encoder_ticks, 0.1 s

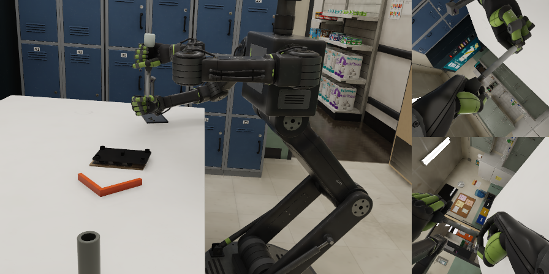R joints 16 49 -31 92 163 -51 -11, 439 -156 165, -28 92 29, 96 29 0, 0, tips 18 40 106, 19 53 108, 7 45 64, -10 42 58, -22 41 52. L joints 87 -5 -88 103 5 -94 -8, 503 -135 306, 92 38 -5, -37 91 16, 0, tips 35 -66 101, 20 -37 69, 5 -36 69, -9 -31 66, -21 -29 65. Torso joints 353. Base. Camera 553 1269 507, -22 -92 -31, -98 21 7
2229,2602,1690,3089,3906,1468,1924,0,18,40,106,19,53,108,7,45,64,-10,42,58,-22,41,52,3038,1989,1048,3216,2109,982,1956,0,35,-66,101,20,-37,69,5,-36,69,-9,-31,66,-21,-29,65,353,0,0,2048

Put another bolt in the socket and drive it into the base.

2233,2616,1693,3112,3912,1484,1937,0,19,45,104,20,50,106,7,45,64,-10,42,58,-21,41,52,3070,1988,1049,3215,2145,982,1968,0,34,-70,99,22,-46,56,6,-43,57,-10,-42,49,-23,-40,46,340,0,0,2048
